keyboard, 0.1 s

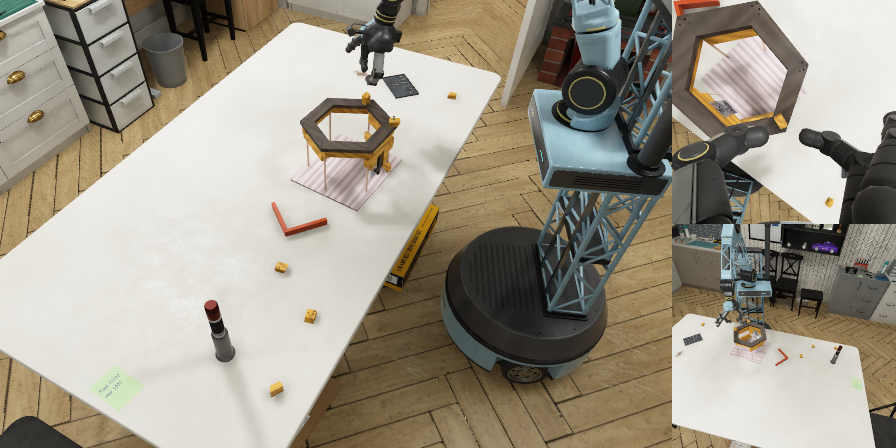R 93 867 1418, -24 97 -1, -21 -4 98, 36, tips 0 -31 158, 30 124 157, 0 29 160, -30 125 157. Base. Camera 1154, 0 73 68, 100 0 0

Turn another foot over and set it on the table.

> f3 i1 e5 l3
